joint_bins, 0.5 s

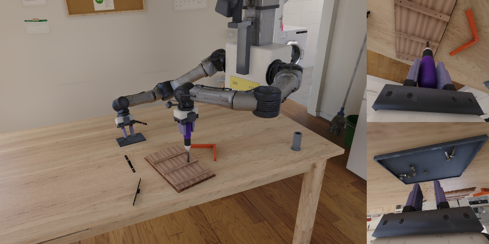R joints 52 35 -39 62 79 -85 111, 644 -309 46, 8 49 -87, -99 17 0, 28. L joints 91 27 -90 94 92 -90 -22, 545 88 194, 0 -1 -100, -100 -2 0, 34. Torso joints 420. Base. Camera 1201 984 763, -52 -73 -43, -80 60 -4

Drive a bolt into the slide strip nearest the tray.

128 128 128 129 128 128 128 76 126 128 127 128 126 130 128 4 128 128 128 128
